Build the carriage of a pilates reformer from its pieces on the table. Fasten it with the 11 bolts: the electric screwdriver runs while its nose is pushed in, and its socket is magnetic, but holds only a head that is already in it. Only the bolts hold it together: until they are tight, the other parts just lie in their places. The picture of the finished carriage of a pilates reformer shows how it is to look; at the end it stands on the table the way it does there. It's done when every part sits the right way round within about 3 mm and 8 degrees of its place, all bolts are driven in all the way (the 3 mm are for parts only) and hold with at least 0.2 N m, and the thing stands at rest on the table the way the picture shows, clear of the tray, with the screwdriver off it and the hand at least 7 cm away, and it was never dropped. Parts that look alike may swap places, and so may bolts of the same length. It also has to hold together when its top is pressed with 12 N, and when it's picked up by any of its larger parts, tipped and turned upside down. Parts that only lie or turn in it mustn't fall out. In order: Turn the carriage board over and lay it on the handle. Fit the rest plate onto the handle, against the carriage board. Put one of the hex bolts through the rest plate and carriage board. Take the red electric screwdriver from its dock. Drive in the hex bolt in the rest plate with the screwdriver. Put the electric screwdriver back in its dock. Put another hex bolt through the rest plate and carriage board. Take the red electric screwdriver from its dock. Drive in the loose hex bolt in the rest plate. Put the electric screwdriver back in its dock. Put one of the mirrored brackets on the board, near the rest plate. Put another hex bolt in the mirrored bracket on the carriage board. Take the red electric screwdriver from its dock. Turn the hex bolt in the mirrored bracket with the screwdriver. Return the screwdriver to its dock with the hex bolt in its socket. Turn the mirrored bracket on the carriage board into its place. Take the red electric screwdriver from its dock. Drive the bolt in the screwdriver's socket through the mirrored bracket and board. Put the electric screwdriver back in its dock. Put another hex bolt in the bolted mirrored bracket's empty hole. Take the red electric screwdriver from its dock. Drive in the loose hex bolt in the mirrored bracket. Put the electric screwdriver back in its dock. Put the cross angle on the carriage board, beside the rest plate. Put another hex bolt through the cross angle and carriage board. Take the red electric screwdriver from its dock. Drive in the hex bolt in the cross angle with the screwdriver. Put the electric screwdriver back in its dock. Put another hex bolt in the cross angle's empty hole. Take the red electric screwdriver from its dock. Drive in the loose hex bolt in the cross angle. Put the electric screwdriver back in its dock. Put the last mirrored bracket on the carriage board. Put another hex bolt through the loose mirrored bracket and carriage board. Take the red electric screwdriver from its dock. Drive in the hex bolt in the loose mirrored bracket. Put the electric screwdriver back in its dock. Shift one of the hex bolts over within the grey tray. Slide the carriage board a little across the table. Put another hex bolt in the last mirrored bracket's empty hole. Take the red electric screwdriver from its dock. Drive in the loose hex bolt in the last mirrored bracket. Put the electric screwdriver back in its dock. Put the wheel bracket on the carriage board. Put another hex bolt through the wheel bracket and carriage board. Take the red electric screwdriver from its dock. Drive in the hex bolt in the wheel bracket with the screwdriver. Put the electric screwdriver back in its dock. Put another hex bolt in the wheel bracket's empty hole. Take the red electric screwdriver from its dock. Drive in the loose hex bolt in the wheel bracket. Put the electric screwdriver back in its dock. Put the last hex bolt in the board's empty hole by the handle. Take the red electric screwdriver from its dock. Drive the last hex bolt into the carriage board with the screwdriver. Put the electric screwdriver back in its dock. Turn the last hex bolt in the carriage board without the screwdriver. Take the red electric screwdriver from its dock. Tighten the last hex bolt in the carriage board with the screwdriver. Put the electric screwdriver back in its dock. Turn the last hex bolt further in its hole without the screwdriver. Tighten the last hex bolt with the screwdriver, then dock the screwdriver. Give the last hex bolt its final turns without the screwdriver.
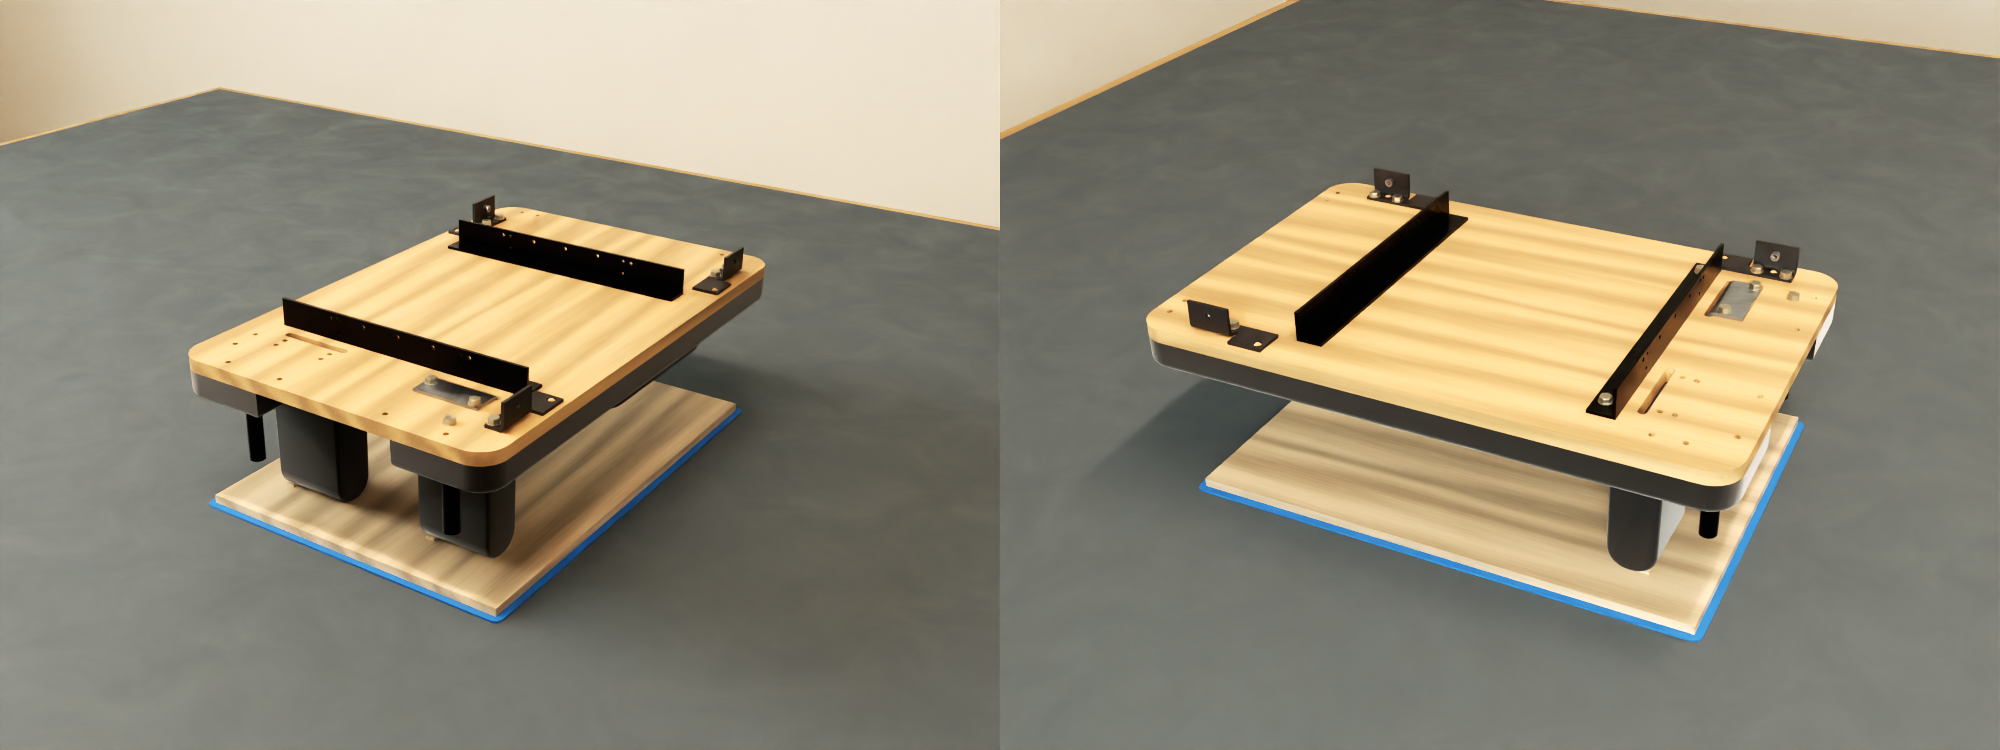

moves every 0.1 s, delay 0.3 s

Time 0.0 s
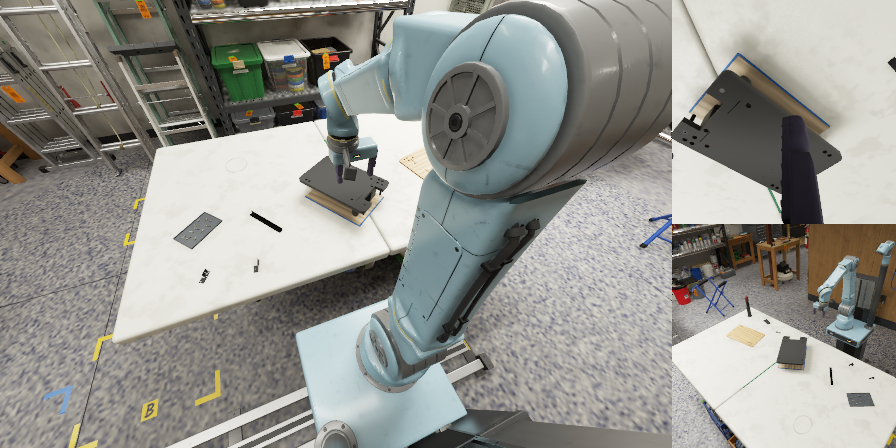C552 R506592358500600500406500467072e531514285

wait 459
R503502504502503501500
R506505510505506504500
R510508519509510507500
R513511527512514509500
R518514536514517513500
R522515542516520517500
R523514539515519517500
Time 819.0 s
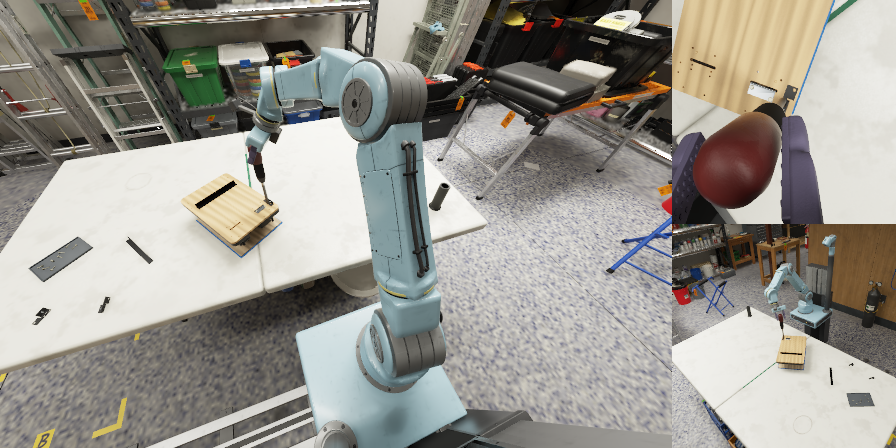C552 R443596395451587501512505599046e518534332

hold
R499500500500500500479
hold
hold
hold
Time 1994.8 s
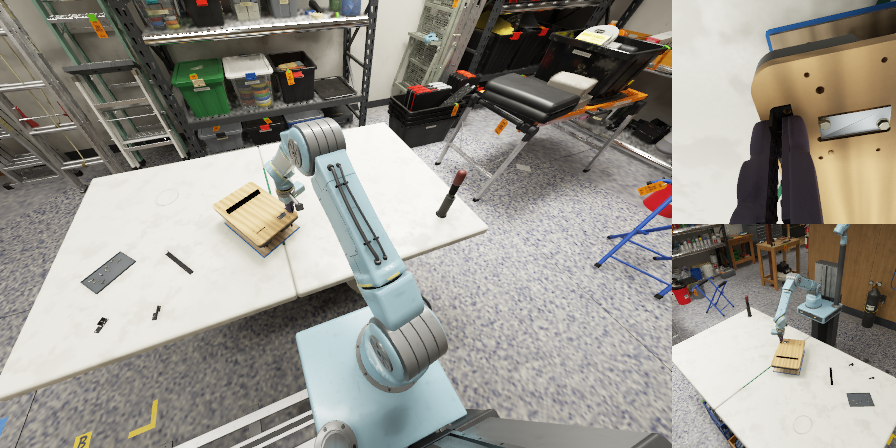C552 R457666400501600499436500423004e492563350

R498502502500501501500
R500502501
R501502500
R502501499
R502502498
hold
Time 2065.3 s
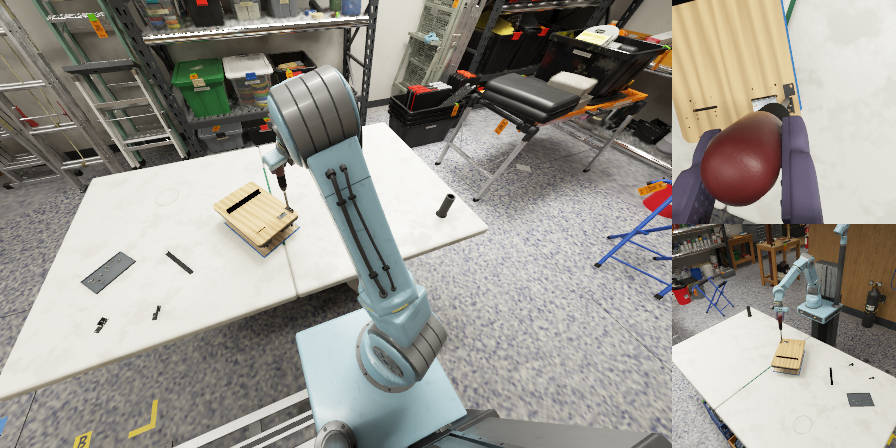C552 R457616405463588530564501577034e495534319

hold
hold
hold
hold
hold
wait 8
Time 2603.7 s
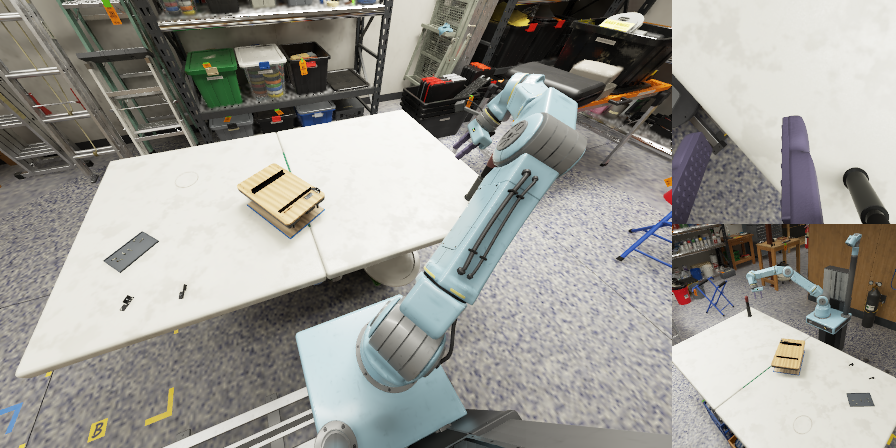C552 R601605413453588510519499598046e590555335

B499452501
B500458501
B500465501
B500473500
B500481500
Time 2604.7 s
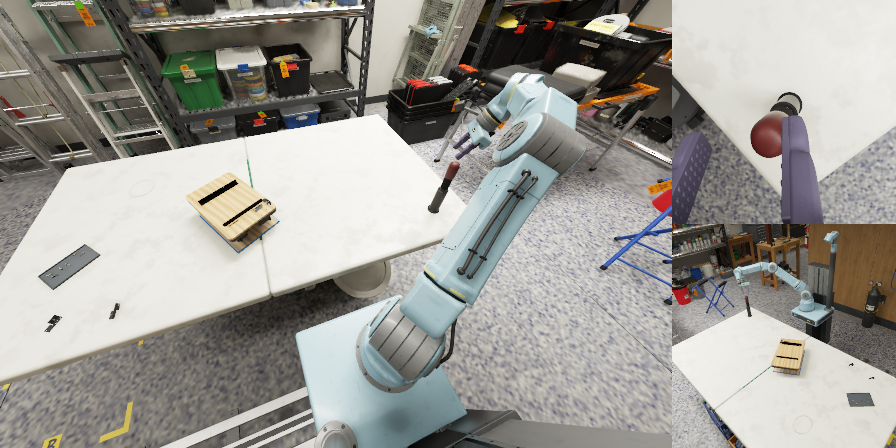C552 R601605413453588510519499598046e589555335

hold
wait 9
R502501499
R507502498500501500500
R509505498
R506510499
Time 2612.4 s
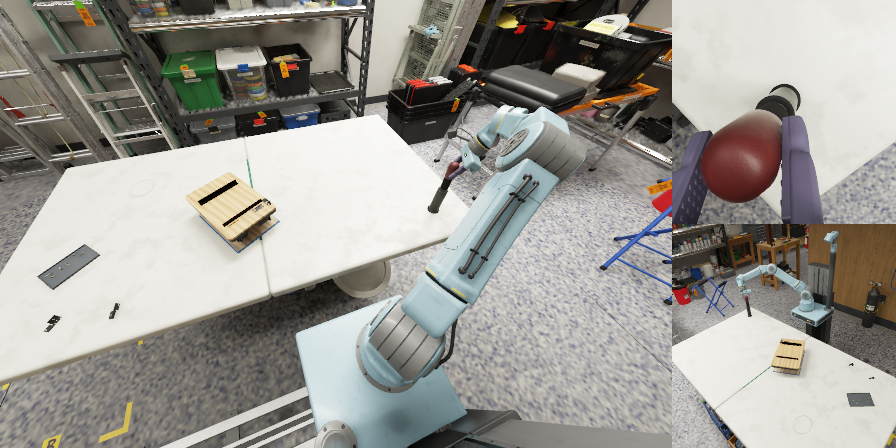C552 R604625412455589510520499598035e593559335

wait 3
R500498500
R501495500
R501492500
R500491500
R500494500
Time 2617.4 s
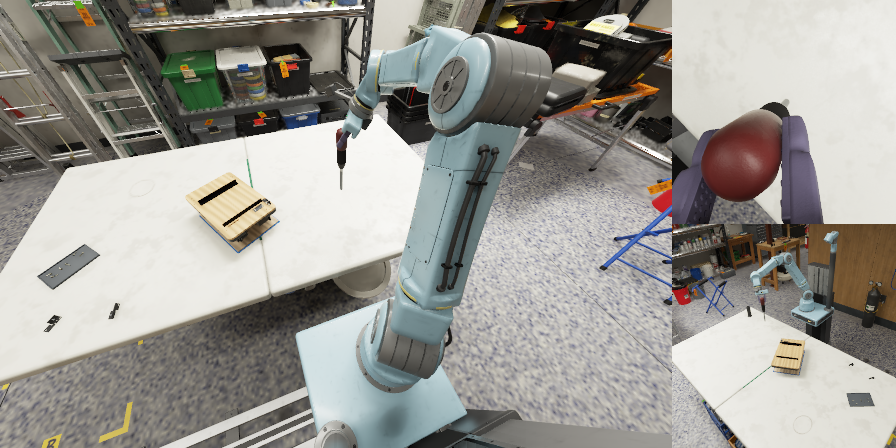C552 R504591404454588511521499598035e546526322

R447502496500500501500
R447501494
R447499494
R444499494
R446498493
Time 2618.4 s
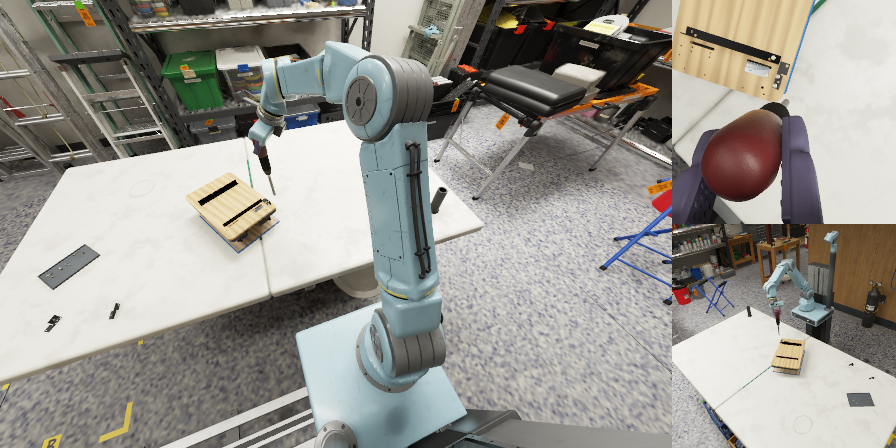C552 R444593399454588510521500598035e519533331

R488507498
R495507499
R499505500
R500503501
R500502500
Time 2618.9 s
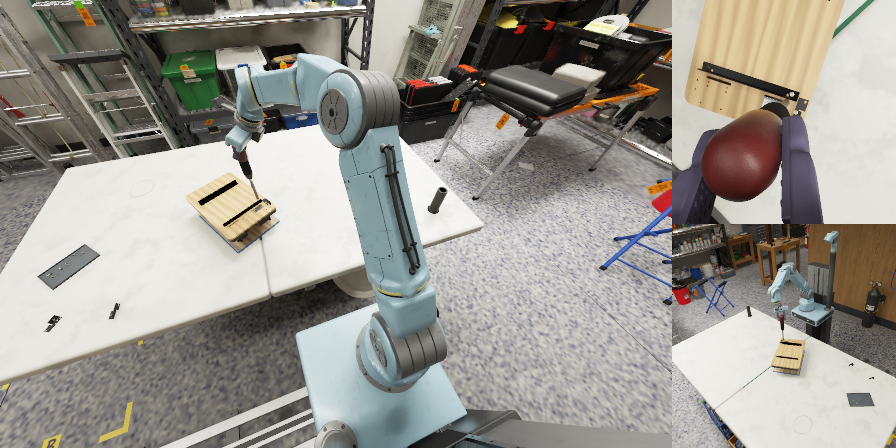C552 R431596398453588511521500598035e510537334

R500500500
hold
hold
hold
hold
hold
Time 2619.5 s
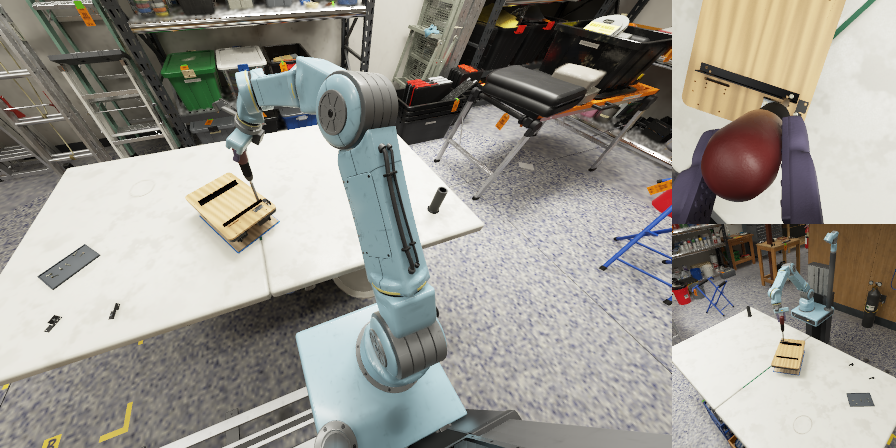C552 R431598398453588511521500598035e510538334

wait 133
R500500502
R499500505500500501500
R498501506
R499502505
R499503503
R500503502
hold
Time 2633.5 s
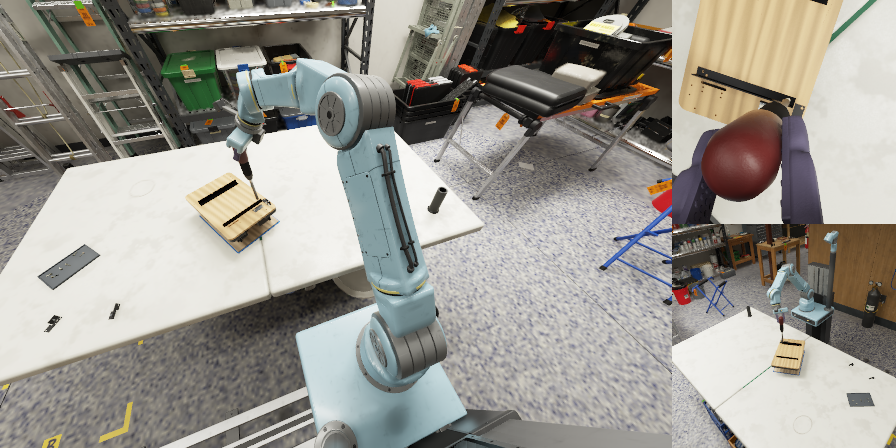C552 R430598400452587511521500598035e509539336

hold
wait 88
R500500499
R500500497501500501500
R500499496
hold
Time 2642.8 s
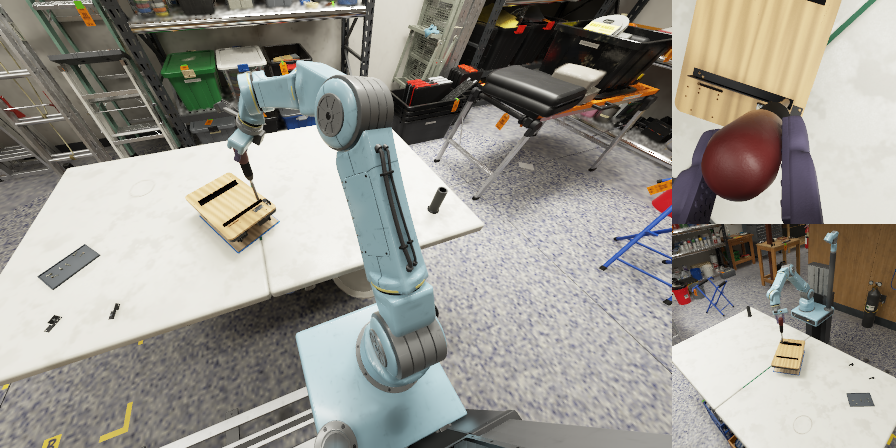C552 R430600401452587511521500598035e509540337

hold
hold
R500499500
hold
hold
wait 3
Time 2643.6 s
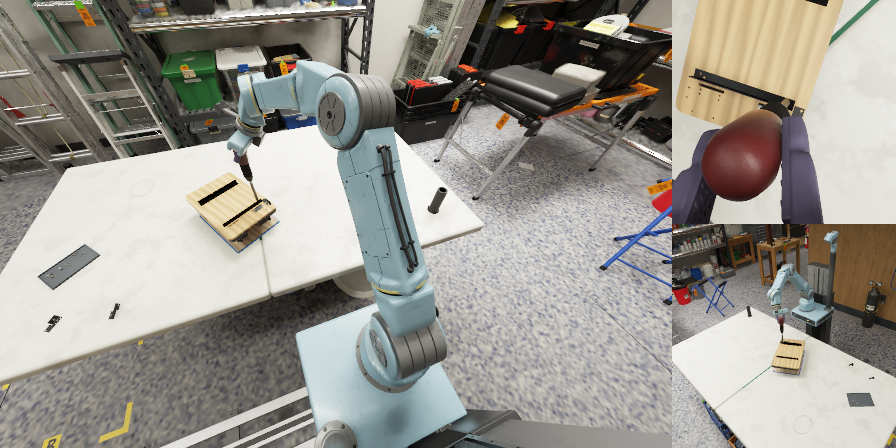C552 R430600400452587511521499598035e509539336

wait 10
R500499501499500499500
R499499502
R499500502499500499500
hold
hold
hold
hold
hold
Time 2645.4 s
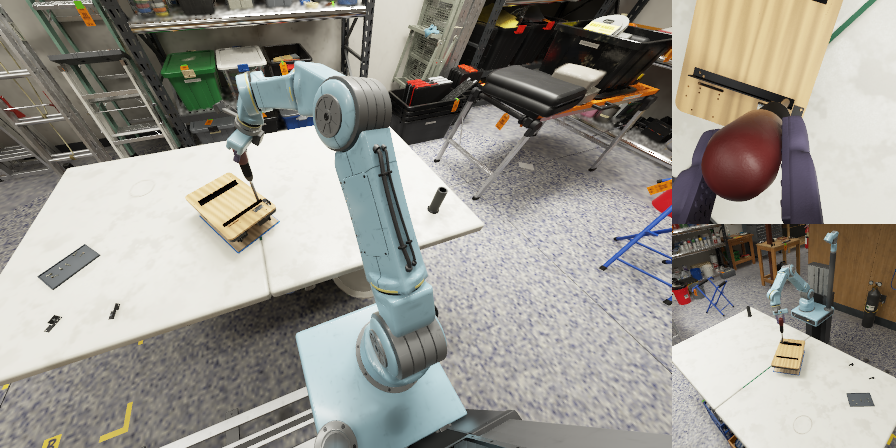C552 R430600401453588510521500598035e508540337

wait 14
R501499500
R502499501499500500500
R502499501499500501500
R501499501
hold
hold
hold
hold
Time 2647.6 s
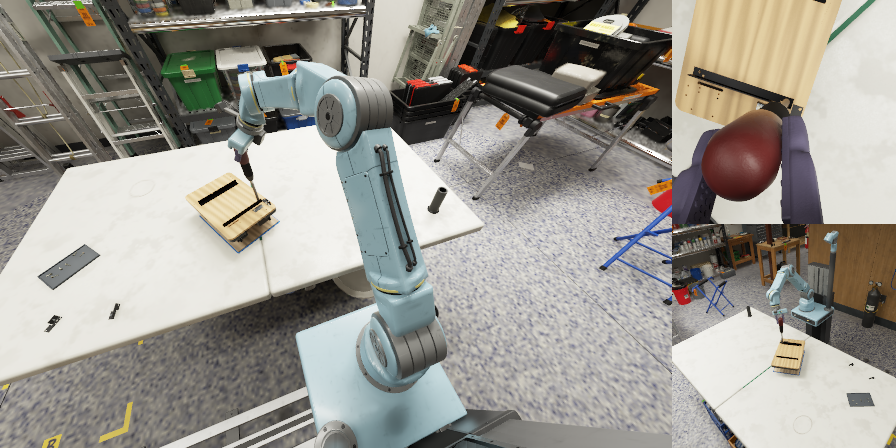C552 R431600401452587510521501598035e509540337

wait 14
R501499498
R501499497500500501500
hold
hold
hold
hold
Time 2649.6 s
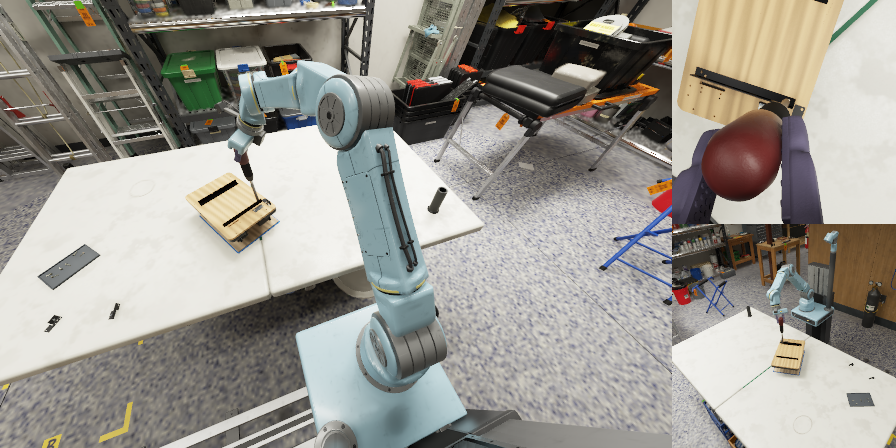C552 R431600401452587510521501598035e509540337

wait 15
R500499499501500500500
R500499498
R500499498501500500500
hold
hold
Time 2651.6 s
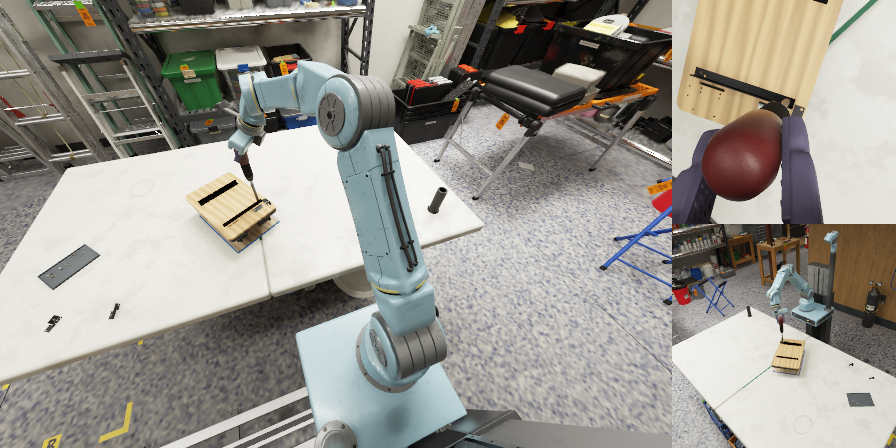C552 R431600400452587510521500598035e509540336

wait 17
R500500499
R500501499
R501501500e502503500
hold
hold
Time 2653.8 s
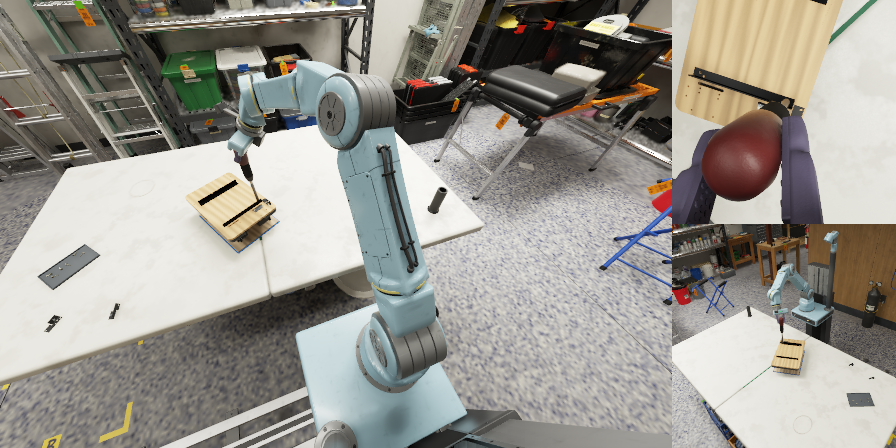C552 R431600400452587511521499598035e509539336

hold
hold
hold
hold
hold
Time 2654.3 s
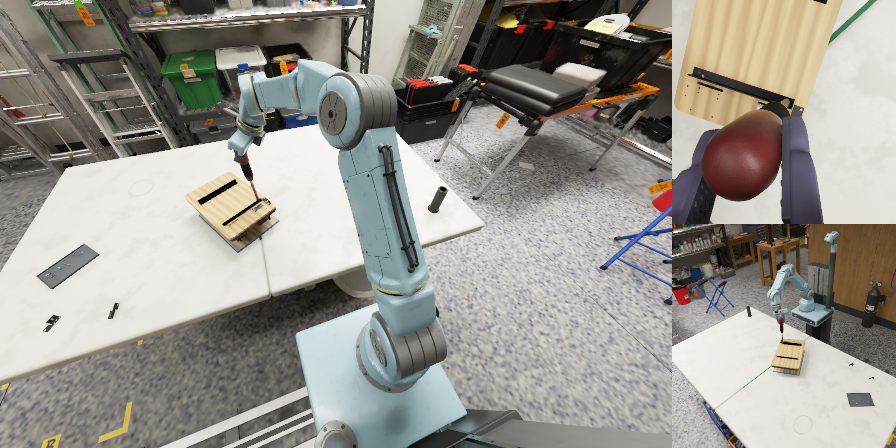C552 R431600400452587511521499598035e510539336

hold
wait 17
R499500500
R498500500
R498500500500500499500
hold
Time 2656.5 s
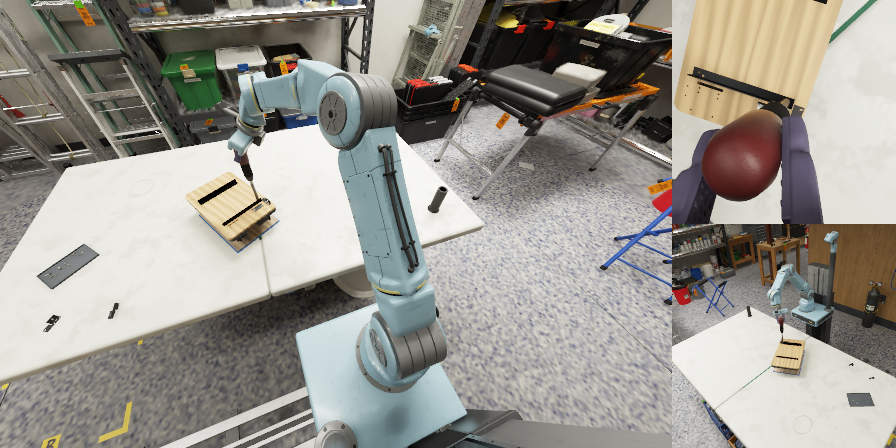C552 R431600400452587511521499598035e510539336

hold
hold
hold
hold
hold
hold
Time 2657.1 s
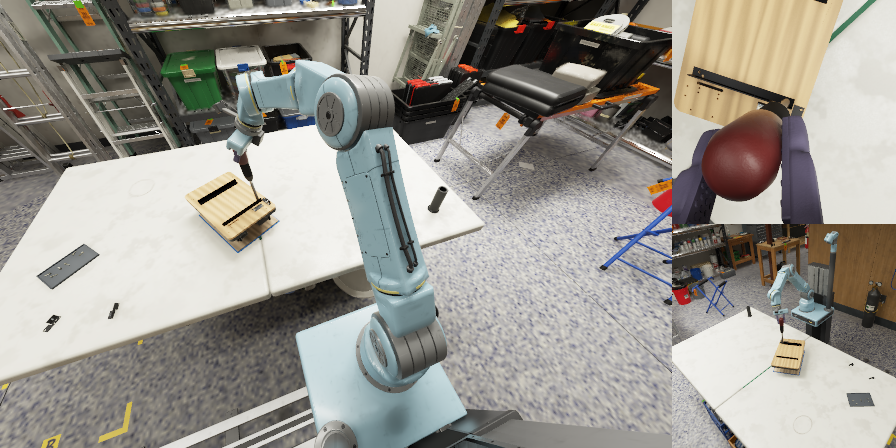C552 R430600400453587511521499598035e509539336

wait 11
R500500501
R500500502
R499500503
R499500502500500500500
hold
hold
hold
R500500501
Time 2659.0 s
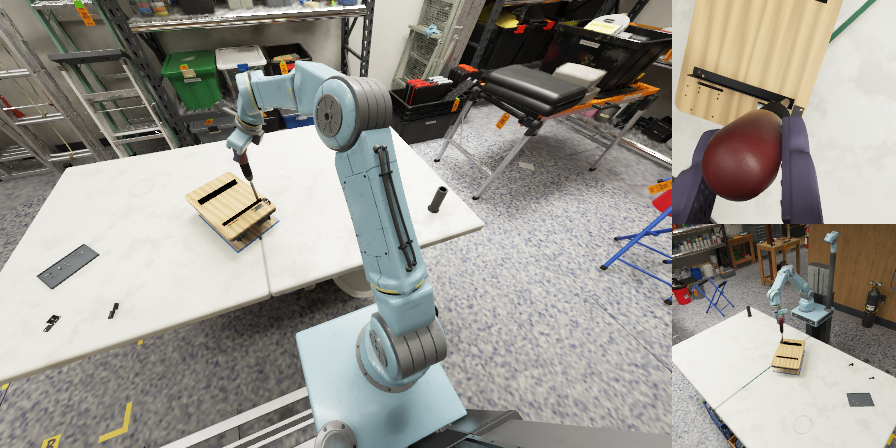C552 R430600401453588510521500598035e508540337

hold
hold
hold
hold
hold
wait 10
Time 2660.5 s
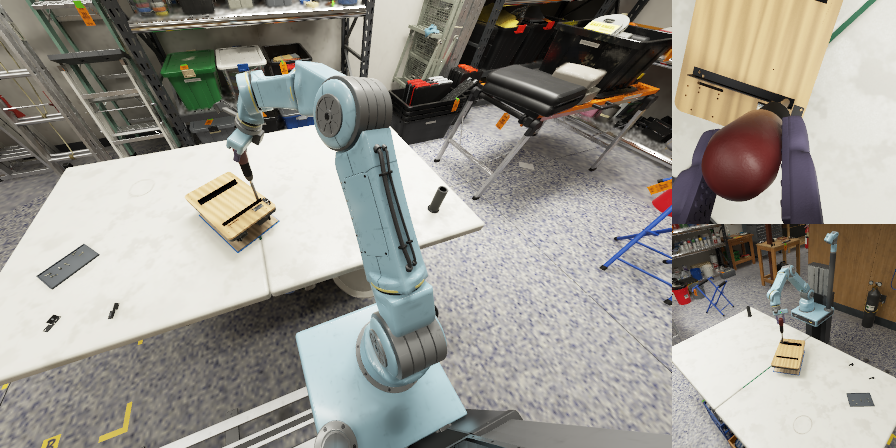C552 R430600401453588510521500598035e508540337

hold
hold
hold
hold
hold
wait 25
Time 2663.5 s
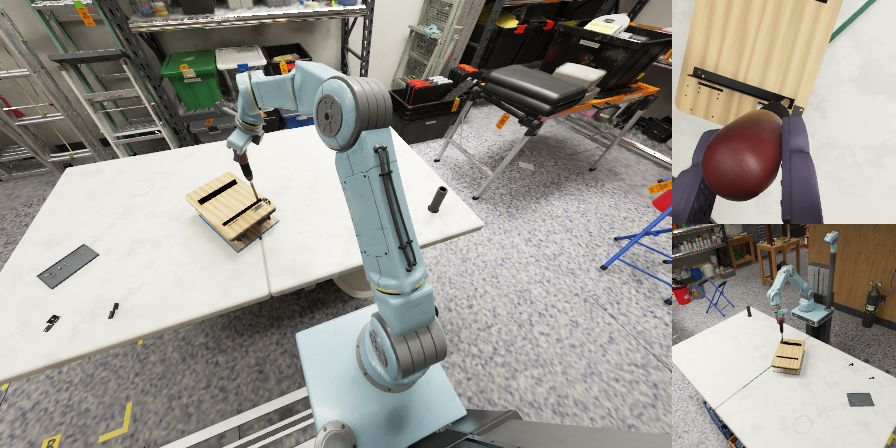C552 R430600401453588510521500598035e508540337

hold
hold
hold
hold
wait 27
R500499501
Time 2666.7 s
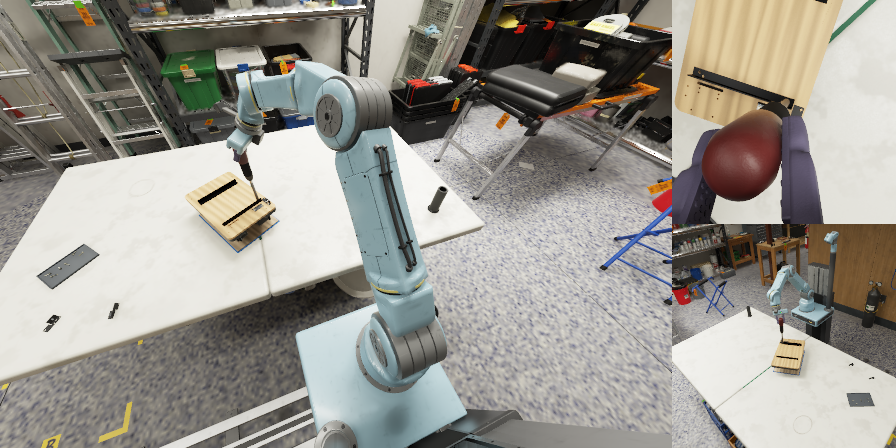C552 R430600401453588510521500598035e508540337

hold
hold
R500499500
hold
hold
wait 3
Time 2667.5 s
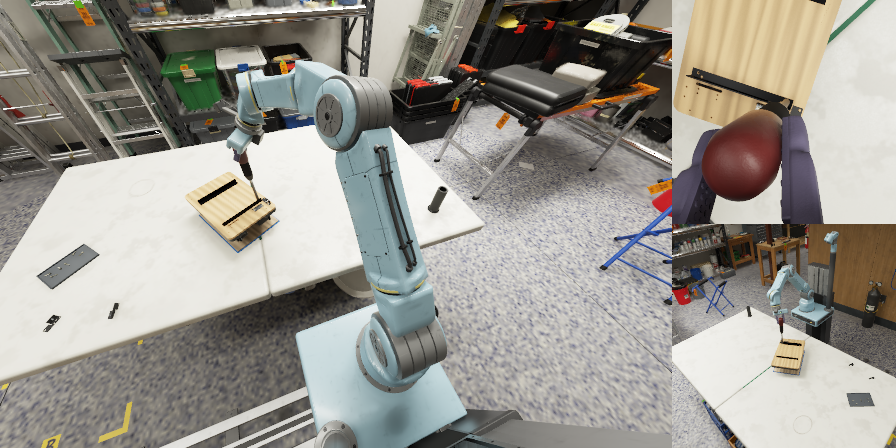C552 R430599401453588511521499598035e508540337

hold
hold
hold
hold
hold
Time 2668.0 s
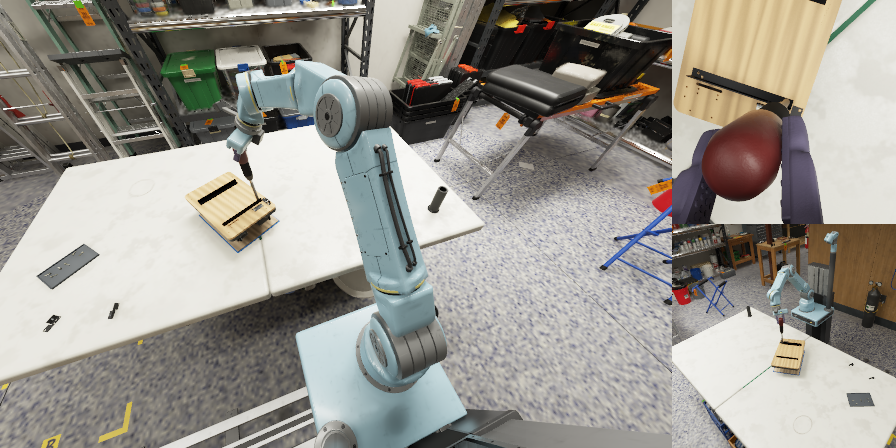C552 R430599401453587511521499598035e508540337

hold
hold
hold
hold
hold
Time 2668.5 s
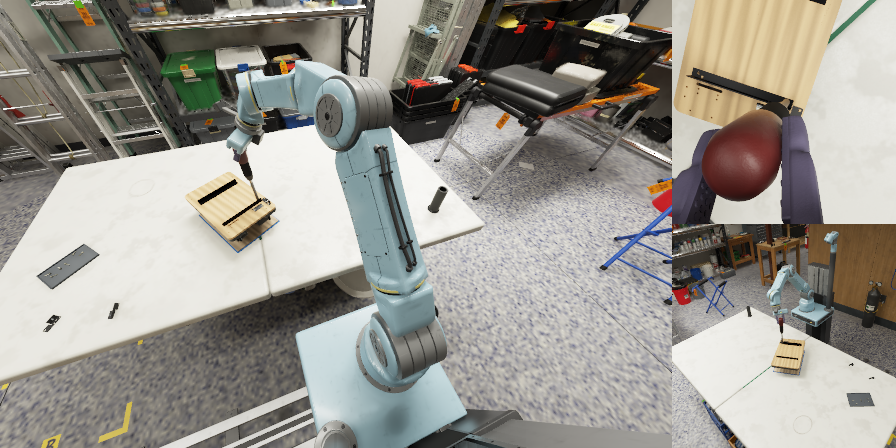C552 R430599401453587511521499598035e508540337

hold
hold
hold
hold
hold
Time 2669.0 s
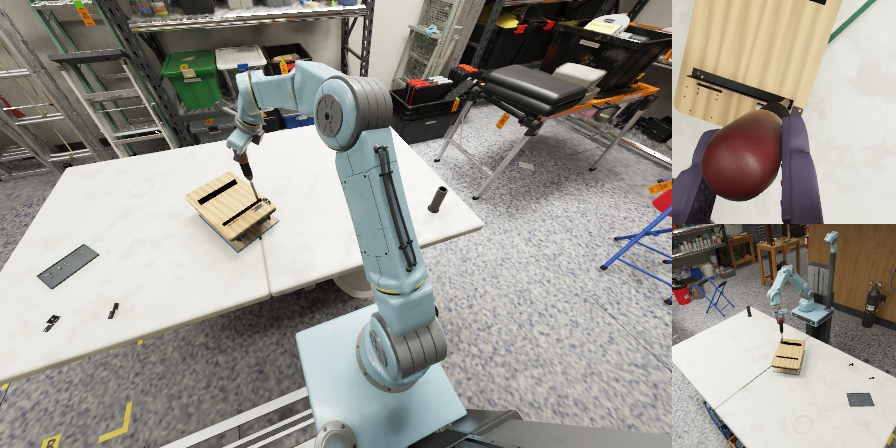C552 R430599401453587511521499598035e508540337

hold
hold
hold
hold
hold
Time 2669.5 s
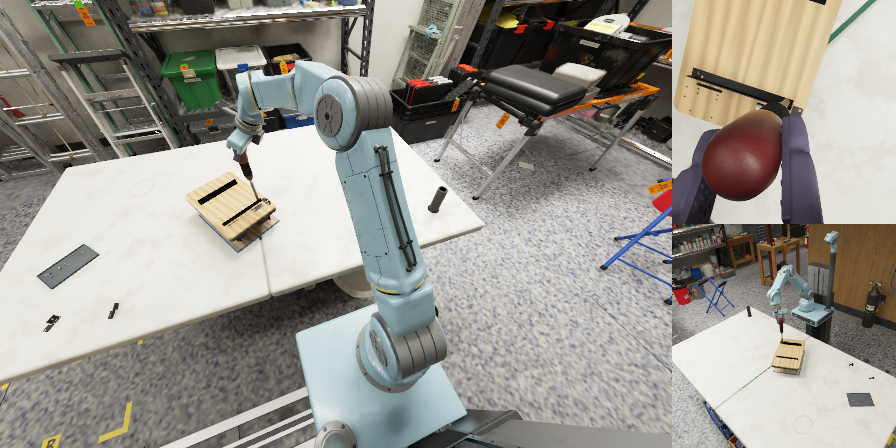C552 R430599401453587511521499598035e508540337

hold
hold
hold
hold
hold
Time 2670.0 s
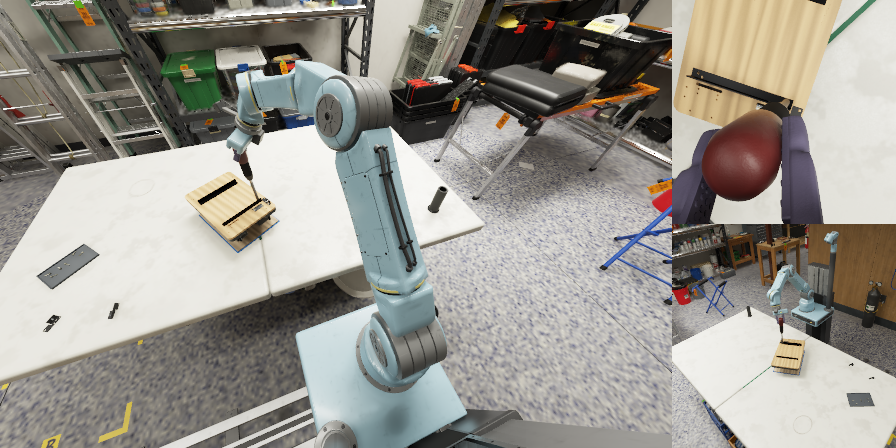C552 R430599401453587511521499598035e508540337

hold
hold
hold
hold
hold
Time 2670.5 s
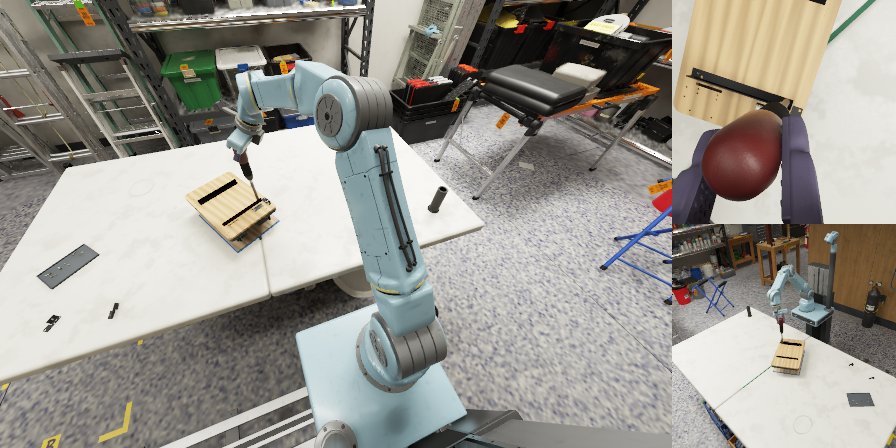C552 R430599401453587511521499598035e508540337

hold
hold
hold
hold
hold
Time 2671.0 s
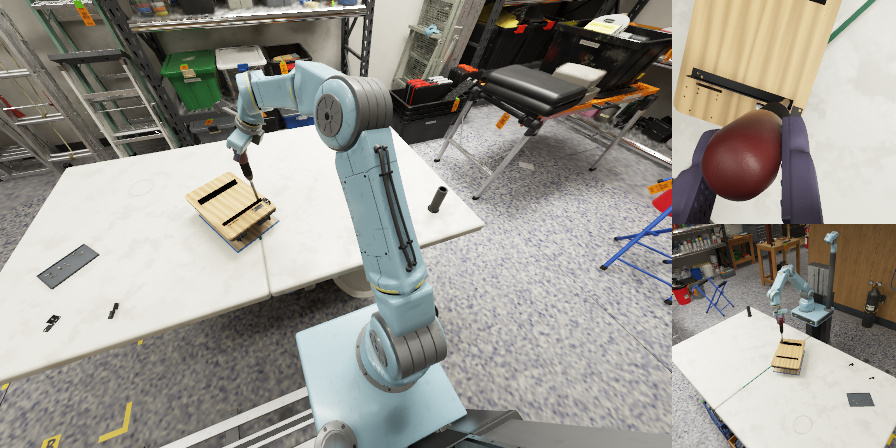C552 R430599401453587511521499598035e508540337

hold
hold
hold
hold
hold
hold
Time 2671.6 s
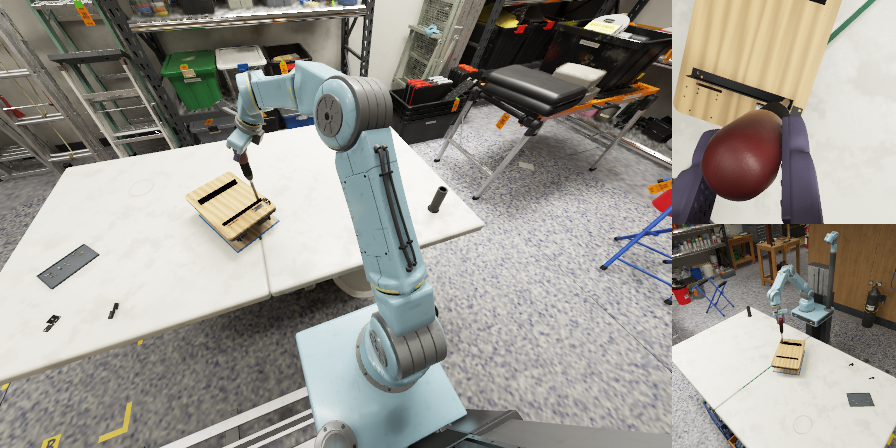C552 R430599401453588511521499598035e508540337

hold
hold
hold
hold
hold
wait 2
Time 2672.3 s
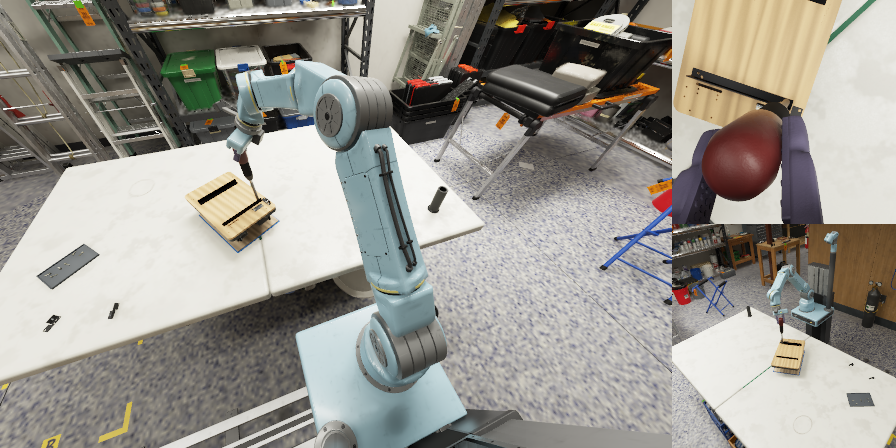C552 R430599401453587511521499598035e508540337

hold
hold
hold
hold
hold
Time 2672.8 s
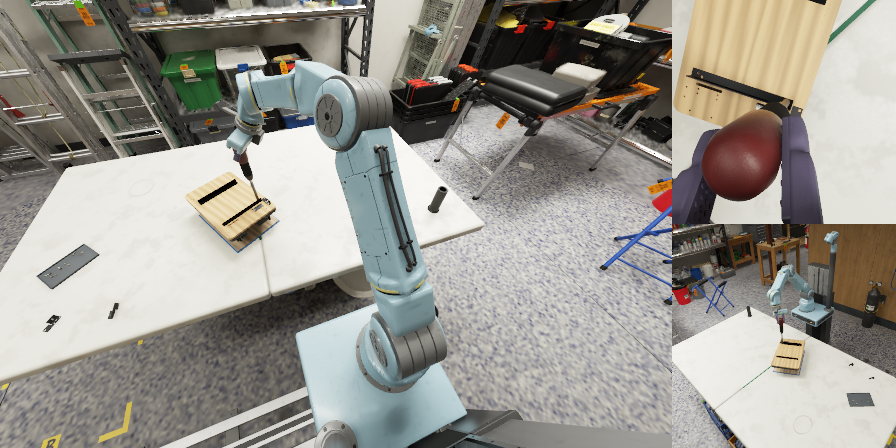C552 R430599401453587511521499598035e508540337

hold
hold
hold
hold
hold
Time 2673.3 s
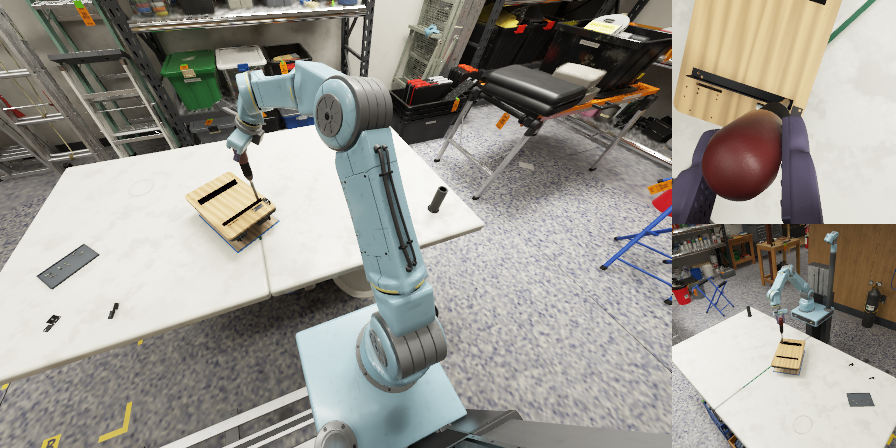C552 R430599401453587511521499598035e508540337

hold
hold
hold
hold
hold
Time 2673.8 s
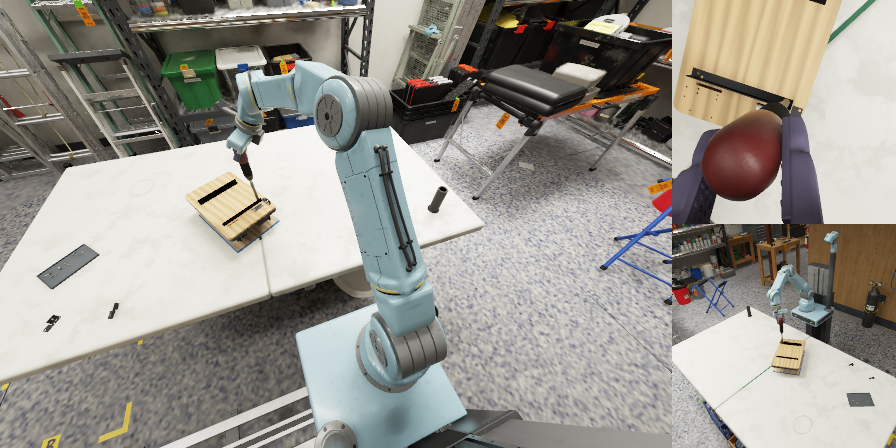C552 R430599401453588511521499598035e508540337

hold
hold
hold
hold
hold
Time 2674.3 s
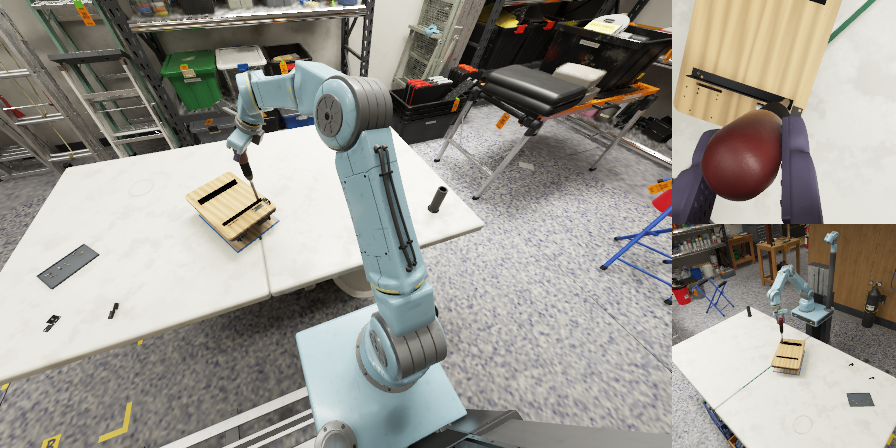C552 R430599401453587511521499598035e508540337

hold
hold
hold
hold
hold
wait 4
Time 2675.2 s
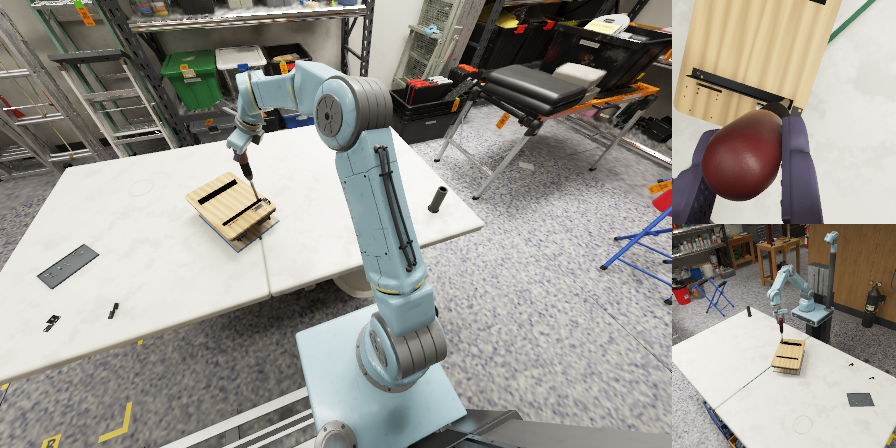C552 R430599401453588511521499598035e508540337

hold
R500499500
R500496500
R500493500e501493501
R501492500
R501496500
